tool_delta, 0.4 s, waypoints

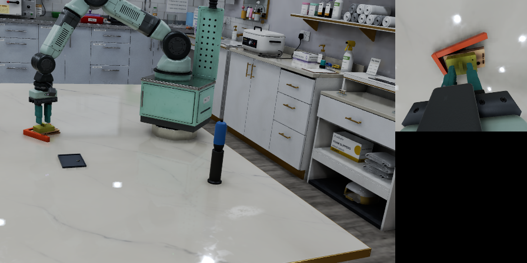R -554 539 1752, 0 100 0, 66 0 75, 26. Camera 598, 3 29 96, 100 -10 0

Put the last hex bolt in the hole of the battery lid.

R499499488500500501500
